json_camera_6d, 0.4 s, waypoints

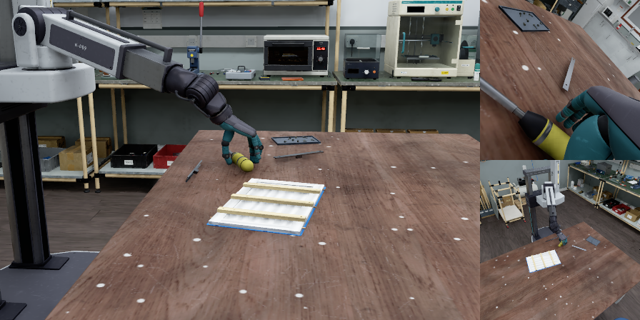R 4 -3 1490, 1 97 26, 94 -9 31, 56, tips 15 12 122, 21 83 123, 4 83 123, -12 84 119, -28 84 106. Base. Camera 1165, 0 -97 -26
{"arm": {"position": [0.004, -0.003, 1.490], "rotation": [-0.327, -0.238, 0.915, 0.945, -0.094, 0.313], "gripper": 0.056, "thumb": [0.015, 0.012, 0.122], "index": [0.021, 0.083, 0.123], "middle": [0.004, 0.083, 0.123], "ring": [-0.012, 0.084, 0.119], "little": [-0.028, 0.084, 0.106]}, "base": [0.000, 0.000, 0.000]}

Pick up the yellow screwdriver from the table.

{"arm": {"position": [0.004, -0.003, 1.490], "rotation": [-0.327, -0.238, 0.915, 0.945, -0.094, 0.313], "gripper": 0.044, "thumb": [0.015, 0.016, 0.122], "index": [0.021, 0.076, 0.123], "middle": [0.004, 0.075, 0.123], "ring": [-0.012, 0.075, 0.119], "little": [-0.028, 0.080, 0.106]}, "base": [0.000, 0.000, 0.000]}
